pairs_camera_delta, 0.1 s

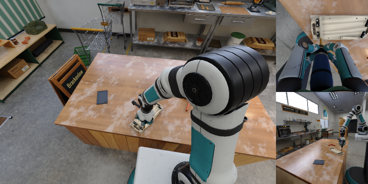R 49 188 800, 2 61 79, 100 6 -7, 28, tips 0 -26 145, 21 -9 145, 13 15 146, -11 17 146, -23 -7 145. Base. Camera 900, 0 -62 -78

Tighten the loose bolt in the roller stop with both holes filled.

position x=+1 y=+3 z=+3 grip=-15 thumb thumb_x=-2 thumb_y=+31 thumb_z=-20 index index_x=-37 index_y=+10 index_z=-28 middle middle_x=-22 middle_y=-30 middle_z=-28 ring ring_x=+20 ring_y=-32 ring_z=-29 little little_x=+41 little_y=+9 little_z=-33 | base forward=+0 left=+0 turn_left=+0.0
